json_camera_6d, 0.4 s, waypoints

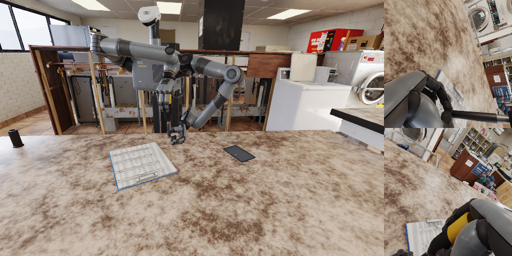R -113 -93 827, -1 94 34, -29 33 -90, 27, tips 17 27 123, 26 70 124, 6 70 124, -14 42 56. L -119 50 880, -79 18 -58, -46 -80 38, 0, tips 17 -40 107, 24 -50 109, 6 -44 70, -13 -41 62. Base. Camera 1245, 2 -92 -38
{"right": {"position": [-0.113, -0.093, 0.827], "rotation": [0.958, 0.108, -0.265, -0.286, 0.325, -0.901], "gripper": 0.027, "thumb": [0.017, 0.027, 0.123], "index": [0.026, 0.070, 0.124], "middle": [0.006, 0.070, 0.124], "ring": [-0.014, 0.042, 0.056]}, "left": {"position": [-0.119, 0.050, 0.880], "rotation": [0.394, -0.571, -0.720, -0.464, -0.800, 0.381], "gripper": 0.000, "thumb": [0.017, -0.040, 0.107], "index": [0.024, -0.050, 0.109], "middle": [0.006, -0.044, 0.070], "ring": [-0.013, -0.041, 0.062]}, "base": [0.000, 0.000, 0.000]}

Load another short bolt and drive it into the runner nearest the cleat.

{"right": {"position": [-0.113, -0.101, 0.824], "rotation": [0.957, 0.110, -0.268, -0.289, 0.325, -0.900], "gripper": 0.011, "thumb": [0.022, 0.061, 0.109], "index": [0.026, 0.054, 0.120], "middle": [0.005, 0.054, 0.117], "ring": [-0.013, 0.042, 0.056]}, "left": {"position": [-0.119, 0.049, 0.880], "rotation": [0.393, -0.571, -0.720, -0.464, -0.800, 0.381], "gripper": 0.000, "thumb": [0.018, -0.042, 0.106], "index": [0.024, -0.048, 0.108], "middle": [0.006, -0.044, 0.071], "ring": [-0.013, -0.041, 0.062]}, "base": [0.000, 0.000, 0.000]}
